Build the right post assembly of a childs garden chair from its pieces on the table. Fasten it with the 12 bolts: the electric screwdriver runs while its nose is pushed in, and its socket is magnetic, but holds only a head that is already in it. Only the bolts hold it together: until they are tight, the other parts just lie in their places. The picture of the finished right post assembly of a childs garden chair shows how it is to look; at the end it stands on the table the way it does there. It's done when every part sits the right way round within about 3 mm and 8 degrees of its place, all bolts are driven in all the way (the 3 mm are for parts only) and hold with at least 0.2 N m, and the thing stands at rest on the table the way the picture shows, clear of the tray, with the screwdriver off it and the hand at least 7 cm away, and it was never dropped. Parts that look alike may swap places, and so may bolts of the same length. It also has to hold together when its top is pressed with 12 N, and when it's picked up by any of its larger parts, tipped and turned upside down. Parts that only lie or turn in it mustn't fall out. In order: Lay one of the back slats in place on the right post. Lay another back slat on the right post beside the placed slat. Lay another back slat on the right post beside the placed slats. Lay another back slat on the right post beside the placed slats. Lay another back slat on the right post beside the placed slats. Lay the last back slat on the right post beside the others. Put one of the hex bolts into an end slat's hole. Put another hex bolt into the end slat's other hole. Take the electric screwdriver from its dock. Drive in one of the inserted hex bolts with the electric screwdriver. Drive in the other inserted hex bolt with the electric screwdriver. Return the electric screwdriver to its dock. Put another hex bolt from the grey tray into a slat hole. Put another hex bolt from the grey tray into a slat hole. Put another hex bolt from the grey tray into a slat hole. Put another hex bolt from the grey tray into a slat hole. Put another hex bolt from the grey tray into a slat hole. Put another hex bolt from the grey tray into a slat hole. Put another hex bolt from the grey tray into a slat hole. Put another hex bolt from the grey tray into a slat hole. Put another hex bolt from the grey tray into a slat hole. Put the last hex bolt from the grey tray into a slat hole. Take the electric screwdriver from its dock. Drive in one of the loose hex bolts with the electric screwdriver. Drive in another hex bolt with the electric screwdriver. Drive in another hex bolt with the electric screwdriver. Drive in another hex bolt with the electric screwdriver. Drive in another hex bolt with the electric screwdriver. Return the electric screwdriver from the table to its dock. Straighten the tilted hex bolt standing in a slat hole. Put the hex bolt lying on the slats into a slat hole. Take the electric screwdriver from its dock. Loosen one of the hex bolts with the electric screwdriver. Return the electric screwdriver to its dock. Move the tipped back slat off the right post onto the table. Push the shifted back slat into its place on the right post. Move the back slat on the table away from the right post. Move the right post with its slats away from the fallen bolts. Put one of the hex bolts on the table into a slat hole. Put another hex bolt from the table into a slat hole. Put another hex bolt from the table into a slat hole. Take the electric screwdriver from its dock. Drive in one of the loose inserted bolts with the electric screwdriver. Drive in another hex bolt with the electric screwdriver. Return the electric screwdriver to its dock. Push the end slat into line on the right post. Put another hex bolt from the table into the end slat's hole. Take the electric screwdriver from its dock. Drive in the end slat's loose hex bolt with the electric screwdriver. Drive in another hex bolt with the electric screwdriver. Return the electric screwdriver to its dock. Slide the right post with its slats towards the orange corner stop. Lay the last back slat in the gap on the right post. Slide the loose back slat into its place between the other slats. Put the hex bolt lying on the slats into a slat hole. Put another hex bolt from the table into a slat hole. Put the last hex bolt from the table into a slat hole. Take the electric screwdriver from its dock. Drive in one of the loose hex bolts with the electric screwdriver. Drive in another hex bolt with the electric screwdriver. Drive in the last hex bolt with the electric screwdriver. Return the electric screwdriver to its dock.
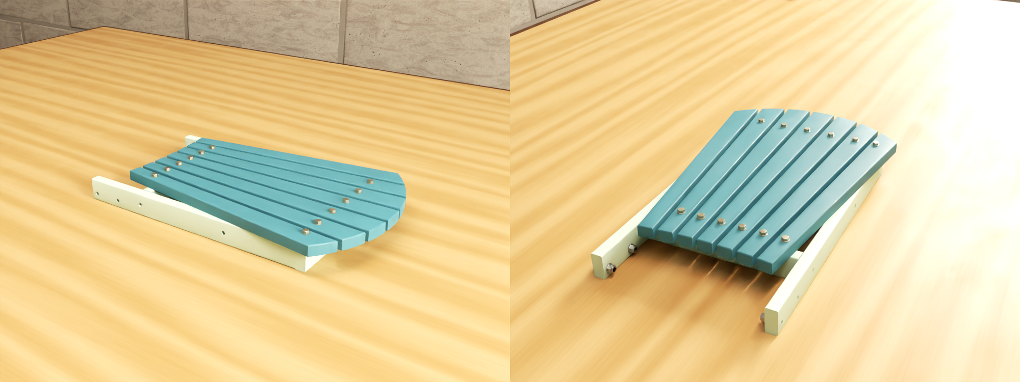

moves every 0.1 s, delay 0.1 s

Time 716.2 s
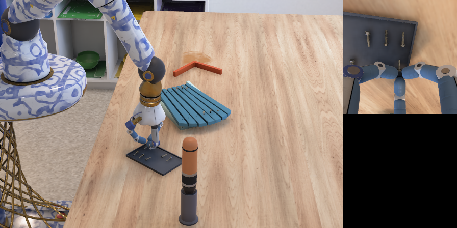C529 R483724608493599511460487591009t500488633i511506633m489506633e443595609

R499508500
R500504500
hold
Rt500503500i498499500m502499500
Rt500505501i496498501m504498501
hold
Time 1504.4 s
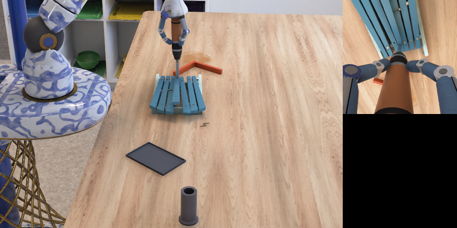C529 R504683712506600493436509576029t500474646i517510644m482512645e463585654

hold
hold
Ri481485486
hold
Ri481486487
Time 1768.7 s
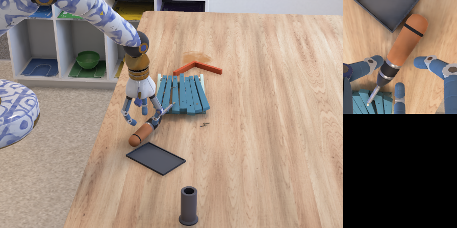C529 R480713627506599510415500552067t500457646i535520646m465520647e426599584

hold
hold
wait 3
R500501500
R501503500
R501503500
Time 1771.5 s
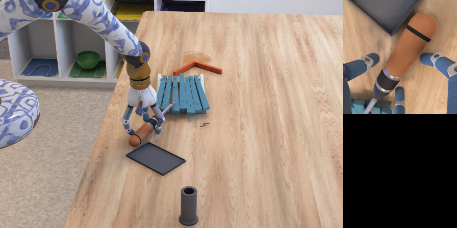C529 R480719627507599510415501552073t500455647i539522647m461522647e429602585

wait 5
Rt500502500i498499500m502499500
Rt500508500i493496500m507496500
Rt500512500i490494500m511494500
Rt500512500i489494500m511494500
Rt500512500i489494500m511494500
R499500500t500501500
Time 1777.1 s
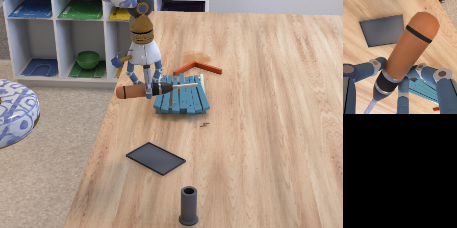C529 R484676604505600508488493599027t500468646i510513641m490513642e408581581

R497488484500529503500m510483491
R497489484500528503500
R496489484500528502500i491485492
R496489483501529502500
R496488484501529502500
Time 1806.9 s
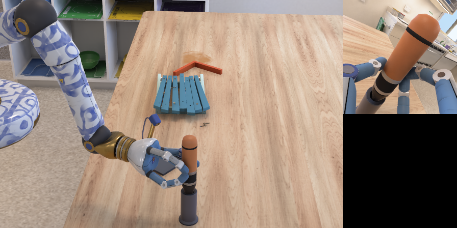C529 R510689523589505454454499411025t500469646i507513640m492513641e423611561

R500501500
R499501500
R499501500
hold
R500500500m510486492
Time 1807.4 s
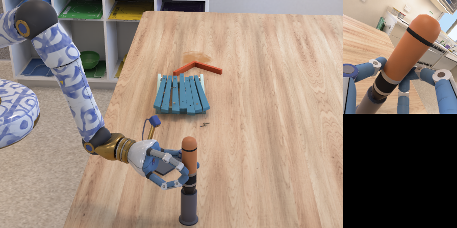C529 R510690523589505454454500411024t500469647i507513640m492513641e424612561

R500501500501500500500
hold
R499501500i493486493
R500502500501500500500
hold
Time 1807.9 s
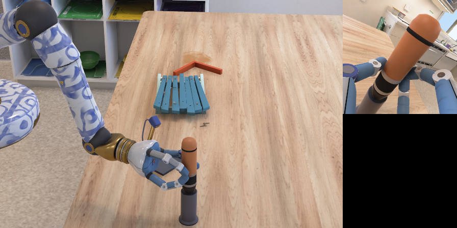C529 R510690523589506454454501411024t500469647i507513640m493513641e424612561

R500501500501500500500
R499500500501500499500m509486492
hold
R500499500500500500500i492487493
hold
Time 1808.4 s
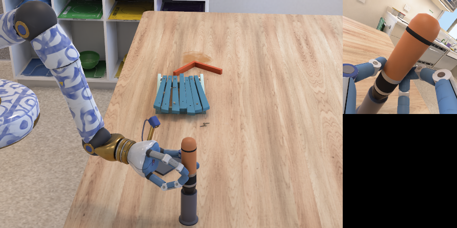C529 R510690523589505454454503411024t500469647i507513640m493513640e423612561

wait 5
R500500500t500518494i494493496m507492495
R500500500498500501500t500504499i499498499m502498499
R500500500497500501500t500499500i501500500m499500500
R500500500498500501500t500499500i501500500m499500500
Rt500499500i502500500m498500500
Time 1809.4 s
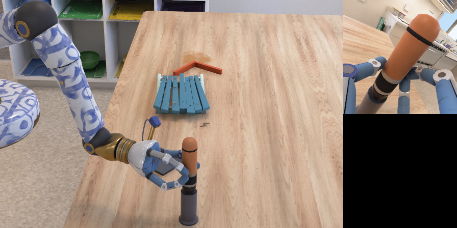C529 R510690523589505454454500411027t500467647i507514640m492514641e424612561

Rt500499499i502501500m498501500
Rt500494500i513504503m488504503
Rt500488499i524510505m477507504
Rt500491500i522505505m479505505
Rt500498500m485503503
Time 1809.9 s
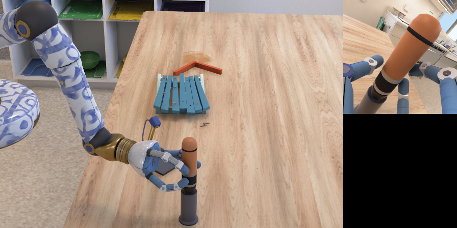C529 R510690523589505454454499411053t500457646i524520644m477518644e424612561

Rt500503500i507499501
Rt500504500i503500501m496500501
Rt500498500i506502501m493503500
Rt500494500i508504501m492504500
hold
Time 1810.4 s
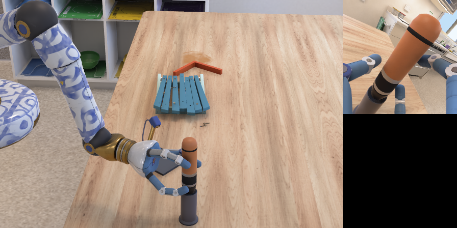C529 R510690523589505454454499411066t500458647i535521646m465520647e424612561

Rm496502500
hold
Rt500499500
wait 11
R497500501
R494499503
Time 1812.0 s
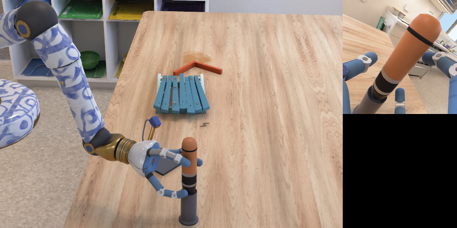C529 R510690523589505454454499411080t500452646i541524647m459524646e424612561

R490499506
R486498509
R481498511
R479498512
R480498512
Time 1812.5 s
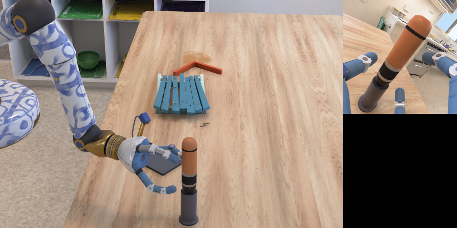C529 R502690527589506454454499411080t500452646i541524647m459524646e422609561

R482499511
R486499508
R490499505
R495500502
R498500501
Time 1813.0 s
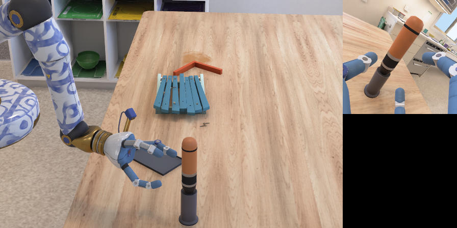C529 R494689530589505454454499411080t500452646i541524647m459524646e421607562

hold
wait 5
R500498500
R500495500
R500489500
R500482500
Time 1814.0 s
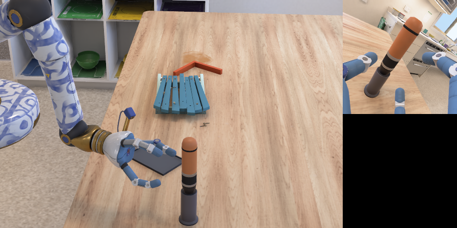C529 R494688531589505454454499411080t500452646i541524647m459524646e420605562

R500474499
R500469500
R500463500
R500458500
R500455500
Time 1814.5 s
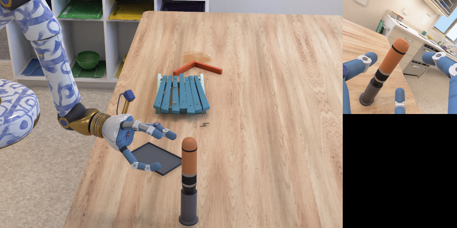C529 R494673531589505454454499411080t500452646i541524647m459524646e411591568

R500454500
R500454500
R500455500
R500457500
R500460500
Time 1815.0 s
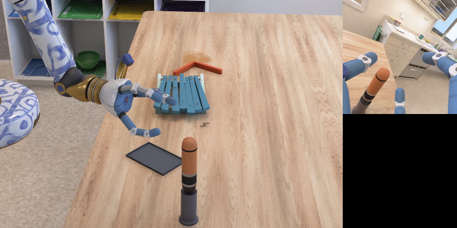C529 R494649531589505454454499411080t500452646i541524647m459524646e397576578

R500466500
R500472500
R500479500
R500485500
R501491500
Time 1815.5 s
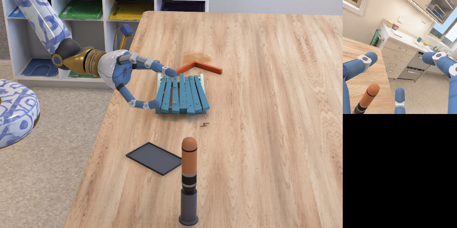C529 R494634531589505454454499411080t500452646i541524647m459524646e389570584

hold
hold
hold
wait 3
R500500499
R501501498500500502500
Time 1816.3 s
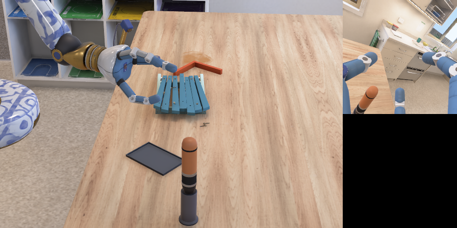C529 R495633531589505454454499411080t500452646i541524647m459524646e389570584

R504504497502500504500
R506507495503500507500
R508509493504500510500
R508511492506500513500
R508512493507500515500
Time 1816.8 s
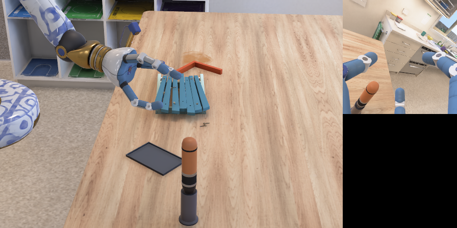C529 R498637528587520455454497411080t500452646i541524647m459524646e389570584

R506512494508499517500
R504512495510499519500
R500510496511500521500
R496508500511500522500
R491505504511499523500
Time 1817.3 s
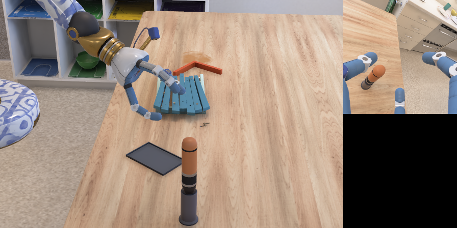C529 R499644526574555461456495410080t500452646i541524647m459524646e390570585

R485502507512499524500
R479499512514500524500
R473497518516501523500
R468494522516502522500
R466491523515503522500
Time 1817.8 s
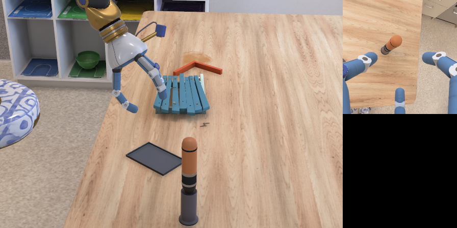C529 R488645532547585476459497409080t500452646i541524647m459524646e391570587

R465487524514503521500
R466484523513502520500
R468483521512502518500
R472483519510502516500
R476485517508502513500
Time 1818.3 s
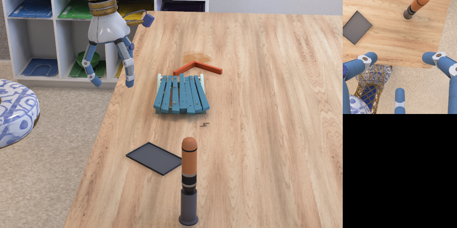C529 R469637543514599493455500411080t500452646i541524647m458524646e390570588

R481487513506502510500
R487491509504501507500
R494495505503501505500
R498499502
hold
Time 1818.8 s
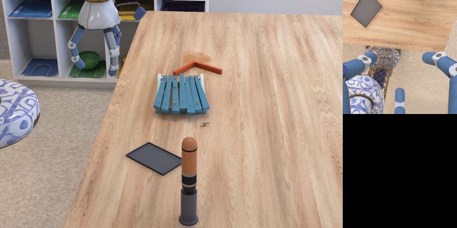C529 R461632548500600501453501412080t500452646i541524647m459524646e391570588

hold
hold
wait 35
B501503500
B503510500
B506520500
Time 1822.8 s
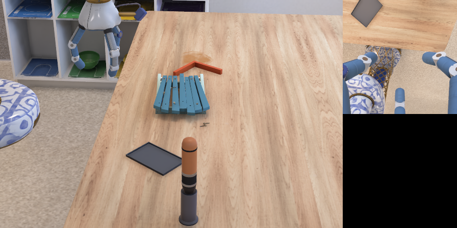C529 R462632549500600501453501412080t500452646i541524647m459524646e391570590

B509530500
B511539500
B514547500
B516554500
B518560501
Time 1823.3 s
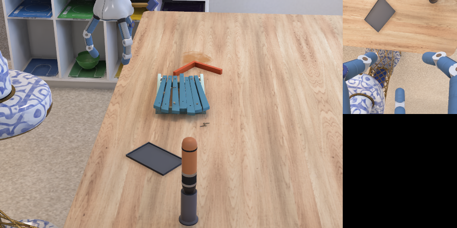C529 R470632570500600501453501412080t500452646i541524647m459524646e399570611

B519565501
B520568500
B520568500
B520568500
B519567500
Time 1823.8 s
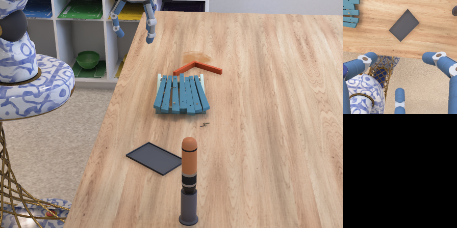C529 R483632604500600501453501412080t500452646i541524647m459524646e412570645

B519564501
B517559501
B516553500
B513546500
B511537500
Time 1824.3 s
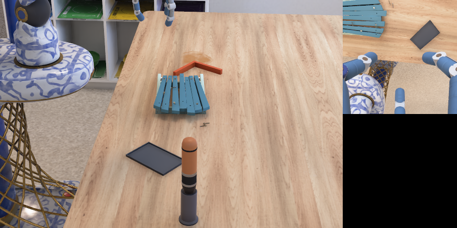C529 R493632631500600501453501412080t500452646i541524647m459524646e421570669

B508528500
B506518500
B503509500
hold
hold
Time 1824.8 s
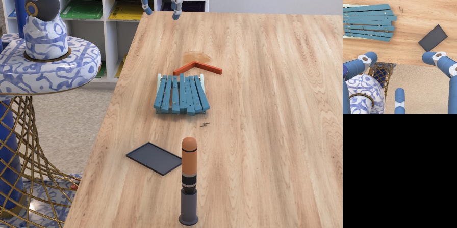C529 R497632642500600501453501412080t500452646i541524647m459524646e426570682

hold
hold
hold
hold
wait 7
R500502501500497500500t500497500i503502500m497502500
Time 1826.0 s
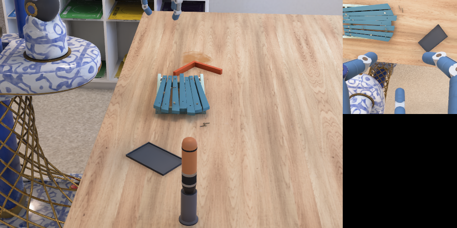C529 R497632642500600501453501412080t500452646i541524647m459524646e426570681

R502508507500486500500t500491500i508504500m492504500
R505515513500475500500t500497500i503501500m497501500
R506520516500468500500t500495500i505503500m495503500
R507523516500464500500
R507523517500462500500t500491500i507505500m493505500
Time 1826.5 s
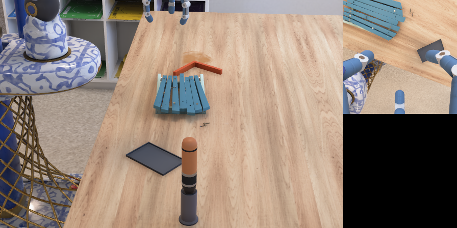C529 R499640648499600501496500400095t500445647i548528647m452528647e426570682

R507524518500462500500t500487500i511506500m489506500
R507523518501462499500t500484500i514508500m486508500
R507523518501463499500t500483500i515509499m485509500
R506523518500463500500t500489501i513507500m487508500
R506524519500462500500t500494501i508505500
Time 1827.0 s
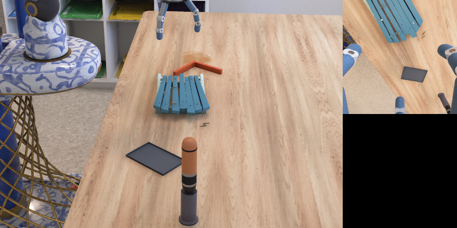C529 R502652656499600501554501416136t500424647i565538647m434538647e427570683

R506524519501462500500t500495500i503502500
R507523518501463500500t500496499
R507522518500463499500t500499499
R507523518500462499500
R507523518500462500500
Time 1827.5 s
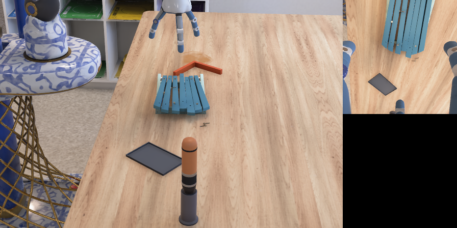C529 R505664666499600500595501470142t500418647i570541647m429541647e430572682

R507523518500462500500
R507522518500463500500e509507491
R506522518500463500500
R507524517501463500500
R507524518501463499500
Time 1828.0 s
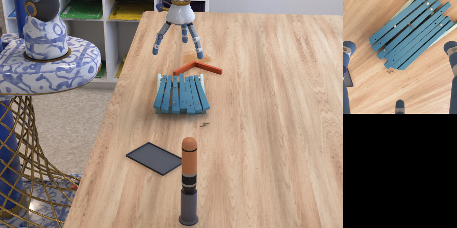C529 R508678677498600500590502544142t500418647i571541647m429541647e437576678

R506522517500465499500
R505520515500468499500
R505517513500474500500
R504513510500480500500
R502507506500489500500
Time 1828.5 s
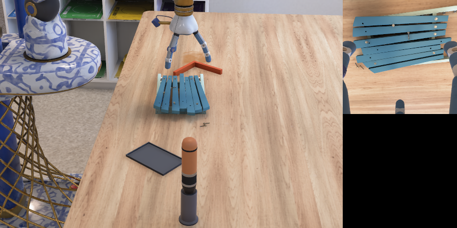C529 R510687684499600499558501581142t500418647i571541647m429541647e442580676

hold
hold
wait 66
Rt500502500i499499500m502499500
R498503496500507500500t500505500i496497500m504497500
R496507491500517500500t500507500i495497500m505497500
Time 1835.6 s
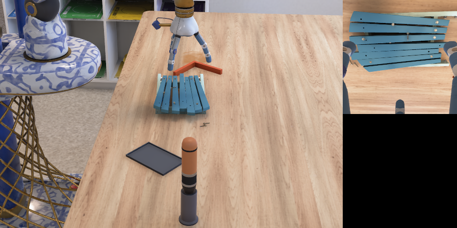C529 R511688685499600499553501585142t500419647i570541647m430541647e443581676

R495509487500524500500t500510500i492495499m508495499
R495510487500526500500t500503501i496497501m504497501
R495511487500527500500t500510502i486492503m514492503
R495511486500527500500t500516502i478488503m522488503
R495511486500527500500t500520501i475486501m526485501
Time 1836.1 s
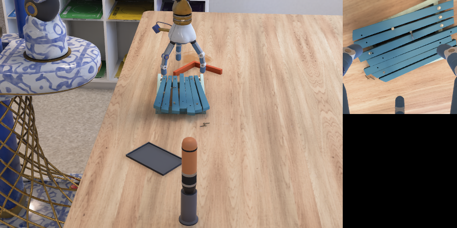C529 R509693679499600500582501557124t500429648i560535648m440535648e444581676

R495511486500527500500t500519500i476486498m524486498
R495511486500527499500t500516497i482490495m518490495
R495511486499527500500t500522494i480488491m519489491
R495510487499527500500t500518495m514492493
R495510487500527500500t500516495i489493495m511493495
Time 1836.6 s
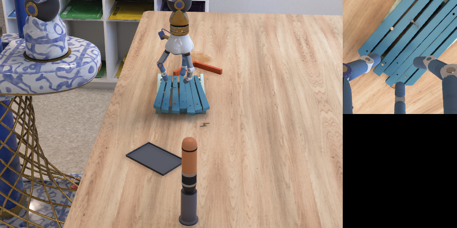C529 R507699671499600500600501507041t500465645i522513643m478513643e446583677

R495511487500527500500t500511494i492495495m508495495
R495512486500527500500t500494498i506503492m495503492
R495512487500526500500t500494493i511507493m489506493
R495511487500525500500t500494496i506504496m494503496
R495511488499517500500t500496496
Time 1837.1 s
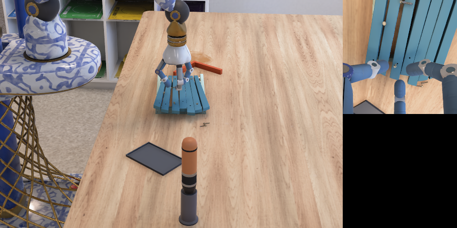C529 R504705664499600501591501459037t500470637i522512633m479512633e449585676

R496511490t500503496i496498499m503498499
R496510492t500508497i495497500m505498500
R498509493500500499500t500510498m505498500
R499506496i496498500m504498500
Rt500504500
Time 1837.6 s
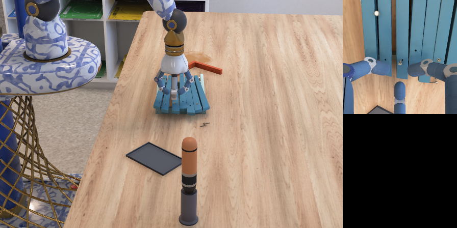C529 R503711659500600500586501449026t500477633i517510633m483510633e451587674

Rt500503500
Rt500500499i499499499m502499499
R500500500t500502498i495497497m505497497
Rt500505497i491495495m509495495
Rt500506497i492495495m508495495
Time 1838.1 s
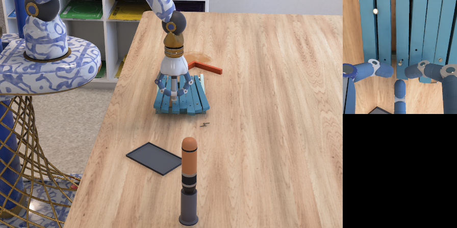C529 R503711659500600500586500449014t500482631i511507630m489507630e451587674

Rt500500502i504502503m496502503
Ri507504504m493504504
hold
hold
hold
